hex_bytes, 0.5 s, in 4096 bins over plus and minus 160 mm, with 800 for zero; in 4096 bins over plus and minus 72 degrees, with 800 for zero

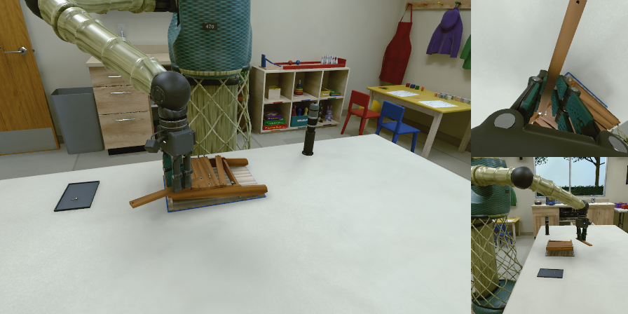R -139 384 628, 0 100 1, -65 -1 76, 20. Base. Camera 517, 1 45 89, 100 -2 0

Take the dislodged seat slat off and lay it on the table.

9EF680BBF8027FD9A7DD9800800800
